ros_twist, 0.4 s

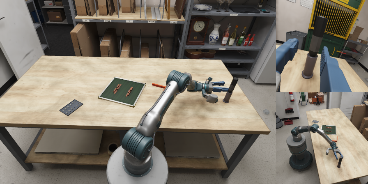R 553 -645 134, -9 -100 1, -100 9 0, 62. Base. Camera -470 -7 926, 77 1 -63, 3 -100 1

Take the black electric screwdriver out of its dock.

twist: {linear: {x: -0.008, y: -0.084, z: -0.001}, angular: {x: -0.01, y: -0.01, z: -0.15}}
gripper: {position: 0.062}
cmd_vel: {linear: {x: 0.000, y: 0.000}, angular: {z: 0.000}}
